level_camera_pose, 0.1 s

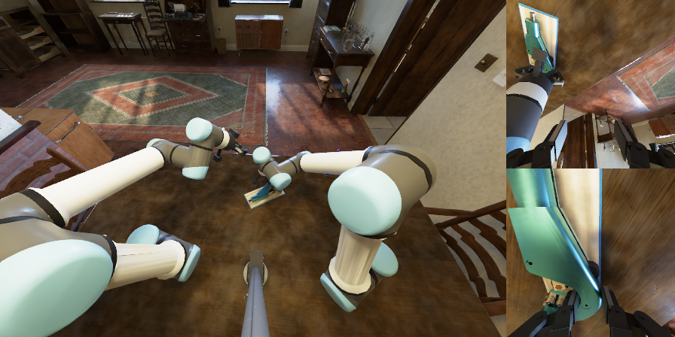R 98 803 527, 23 96 14, -40 -4 92, 32. L -63 558 562, 40 77 50, -71 -9 70, 65. Camera 857, 0 79 61, 100 0 0
R524701382523596514460496592032 L484640390540577550429491570065

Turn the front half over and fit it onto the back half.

R524702381523596514460496591022
